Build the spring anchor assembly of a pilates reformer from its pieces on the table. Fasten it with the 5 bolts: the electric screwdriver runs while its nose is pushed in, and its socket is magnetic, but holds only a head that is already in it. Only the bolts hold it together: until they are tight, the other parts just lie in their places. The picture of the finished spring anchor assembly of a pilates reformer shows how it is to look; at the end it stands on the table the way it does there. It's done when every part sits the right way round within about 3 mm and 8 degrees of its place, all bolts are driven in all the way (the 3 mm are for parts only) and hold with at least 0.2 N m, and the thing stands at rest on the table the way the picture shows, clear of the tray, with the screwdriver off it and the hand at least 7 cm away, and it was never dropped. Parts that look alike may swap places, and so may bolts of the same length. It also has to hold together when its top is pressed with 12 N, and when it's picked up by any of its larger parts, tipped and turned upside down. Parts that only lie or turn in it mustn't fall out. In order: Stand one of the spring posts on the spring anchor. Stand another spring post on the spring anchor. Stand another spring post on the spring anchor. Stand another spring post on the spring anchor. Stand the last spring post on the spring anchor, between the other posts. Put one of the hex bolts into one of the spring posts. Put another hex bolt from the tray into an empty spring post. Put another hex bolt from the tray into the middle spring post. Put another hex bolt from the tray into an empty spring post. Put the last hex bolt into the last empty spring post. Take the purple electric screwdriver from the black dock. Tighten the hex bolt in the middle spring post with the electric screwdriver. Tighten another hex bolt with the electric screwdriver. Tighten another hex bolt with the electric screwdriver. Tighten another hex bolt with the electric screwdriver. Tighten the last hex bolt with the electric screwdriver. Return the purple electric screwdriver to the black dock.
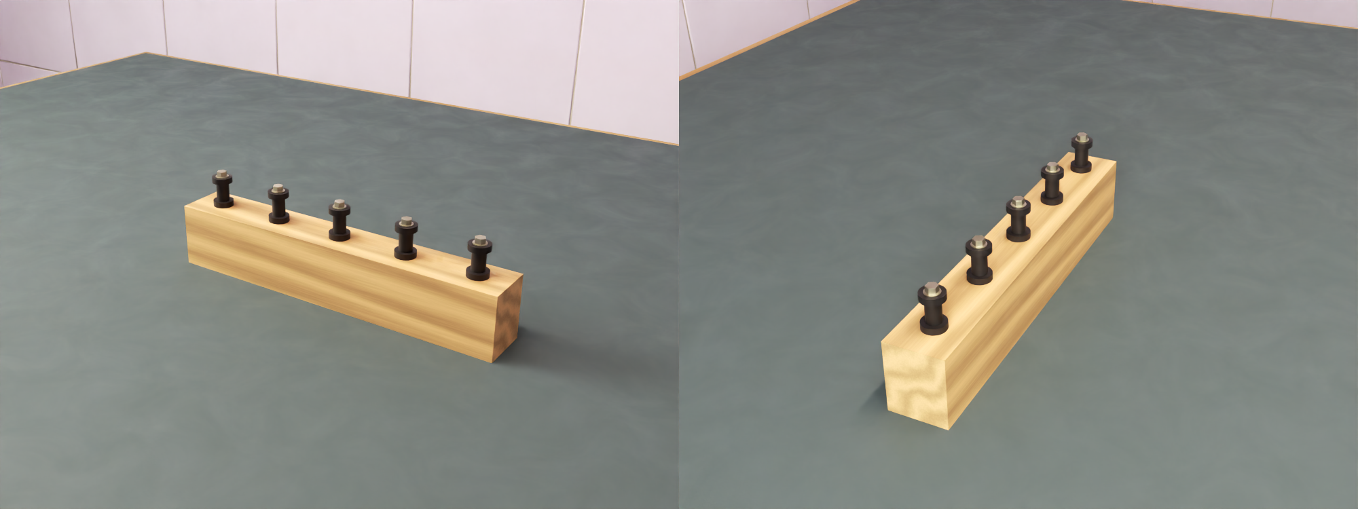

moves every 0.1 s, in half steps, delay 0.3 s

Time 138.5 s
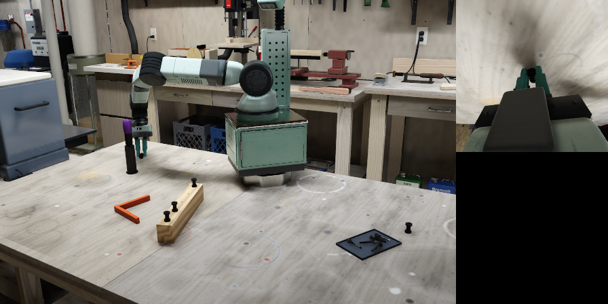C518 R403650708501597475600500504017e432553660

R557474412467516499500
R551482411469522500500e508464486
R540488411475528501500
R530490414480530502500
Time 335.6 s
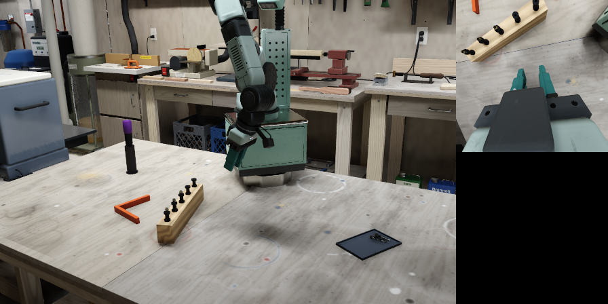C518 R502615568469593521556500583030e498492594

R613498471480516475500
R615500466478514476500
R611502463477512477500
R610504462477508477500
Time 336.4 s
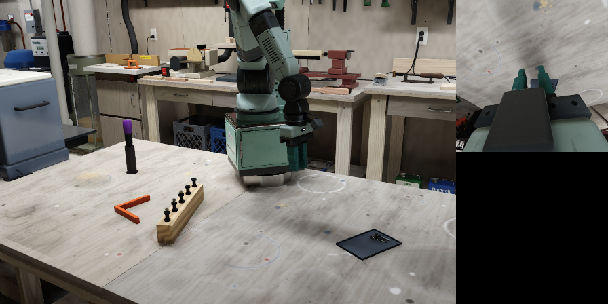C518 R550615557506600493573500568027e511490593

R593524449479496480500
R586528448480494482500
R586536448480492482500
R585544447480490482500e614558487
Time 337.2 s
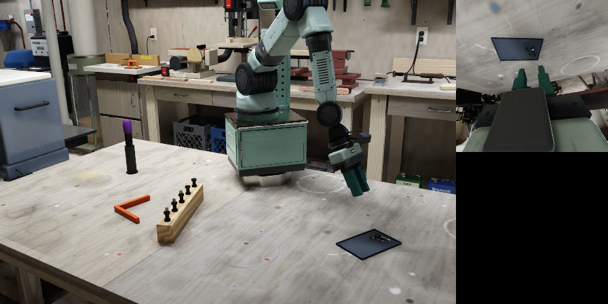C518 R591629536536587466569499572027e555501588

R506552491497500499500
R501538495
R498522497
hold
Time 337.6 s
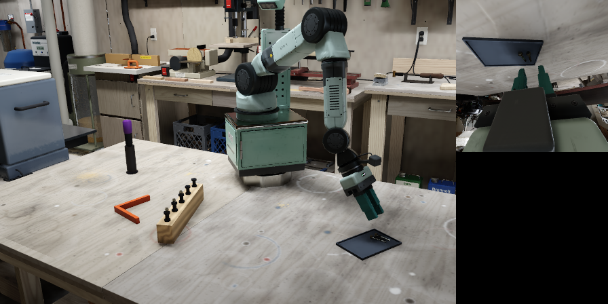C518 R598643532542583463566499575027e568517582

hold
hold
hold
hold
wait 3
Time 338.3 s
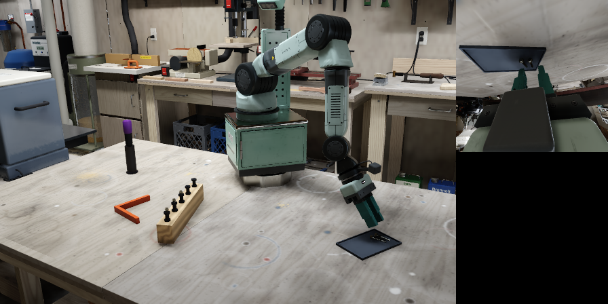C518 R598647531542583463567500575027e571522581

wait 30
R502500499500500500489
R505506492
R511514487
R509520488
R505520492
R502518496
R501514497
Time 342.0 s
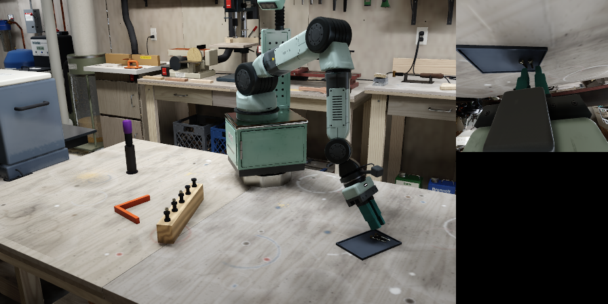C518 R600649529542583463566500575016e571523580

R500510500
R500508500
R500508500
R500510500
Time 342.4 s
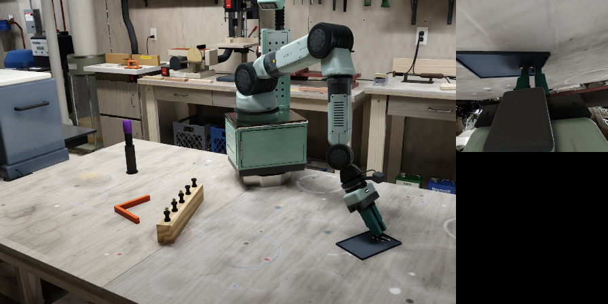C518 R600653528542583463567500575016e572527579

hold
R501512502502500499485
hold
hold
hold
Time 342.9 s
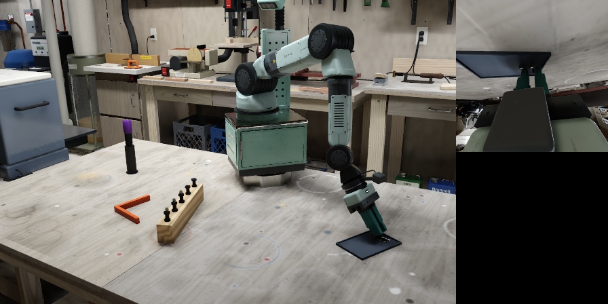C518 R600653528542582462567500575016e572528579

hold
hold
hold
hold
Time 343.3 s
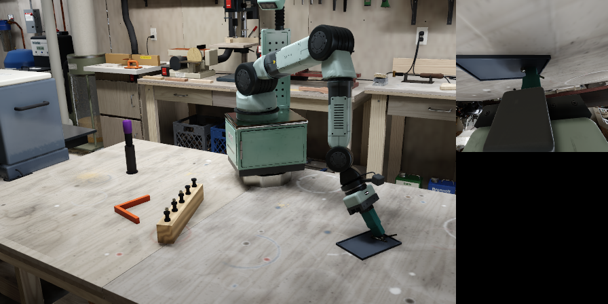C518 R600654528542583463567500575000e572529578

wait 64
R500492500
R500474500
R498460501
R494452506
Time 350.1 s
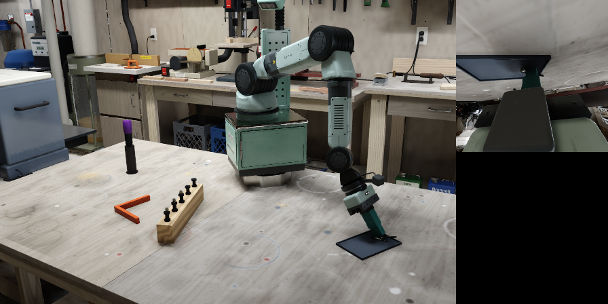C518 R600654528542583463567500575000e572529578

R492452510500500500527
R487466513
R485488514
R489508509
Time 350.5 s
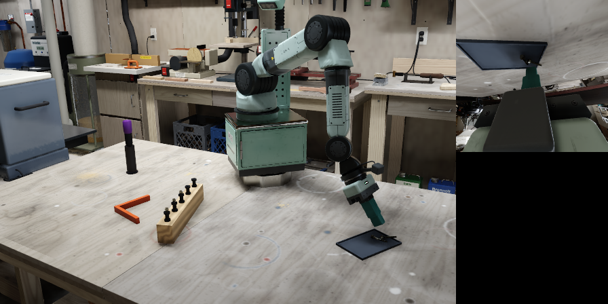C518 R600645529542582463567500575000e570522580

R498522504
R502526499501500502500
R502520496
hold
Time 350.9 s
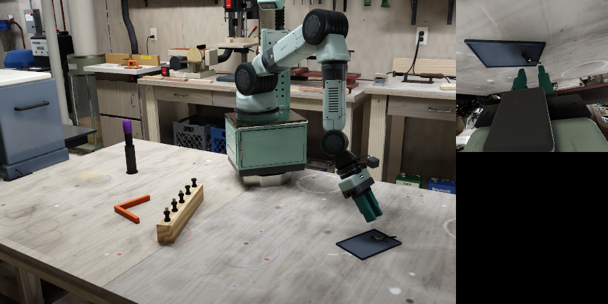C518 R597644531542583463567500575027e569518582

hold
hold
hold
hold
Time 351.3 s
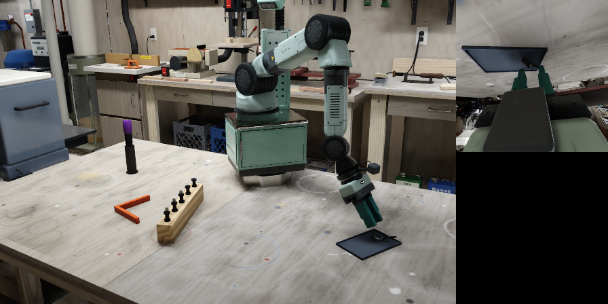C518 R597647531542583463567500575027e570522581

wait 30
R503496501500496500500
R503488501500490500500
R503484501501480502500
R504488502502472503500
R505492504502466503500
R505494504501464502500
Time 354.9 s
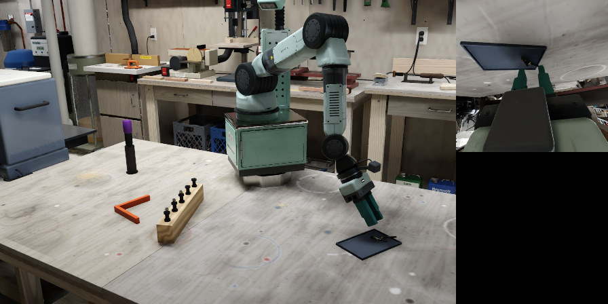C518 R598645531544583466562500578027e569521580

R505494504501464502500
R505496504502462503500
R505498504500462504500
R503498505499462503500
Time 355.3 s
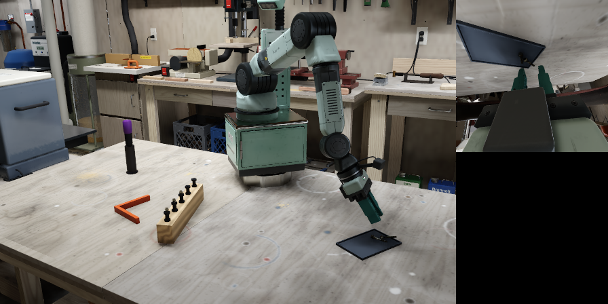C518 R599644532549584478540500592027e559519576

R504498507502462503500
R503498505502464503500
R503498505499462503500
R503498505499462503500
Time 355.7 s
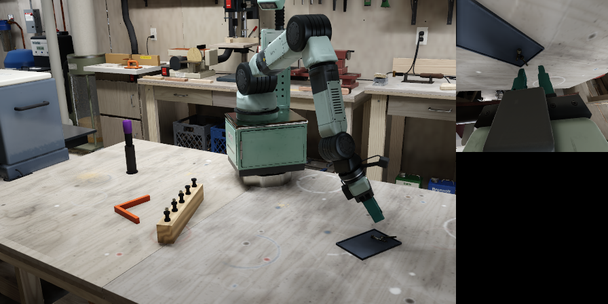C518 R600643532551586493512501599027e556520573

R502500503499464503500
R504500502499462503500
R502500503499462503500
R502500503499464503500
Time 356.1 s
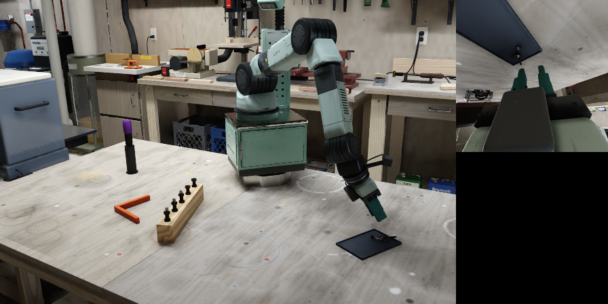C518 R601642534549587507484501599027e559523573

R502498503498462501500
R503498505500462500500
R502500503501462502500
R501500502499464503500
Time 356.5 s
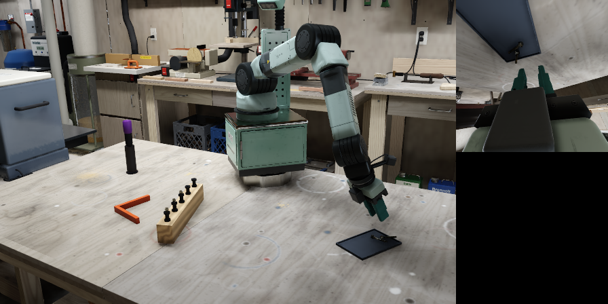C518 R601642534543588520457501590027e562527573

R499500503498462501500
R501500502498462501500
R501500502498464501500
R501500502500462500500
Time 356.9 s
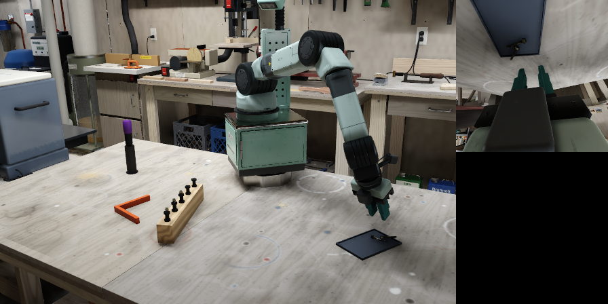C518 R601642535535588531432501574027e564532572

R501500502500462500500e517526501
R499500503500462500500
R498500501500464500500
R499500503500464500500
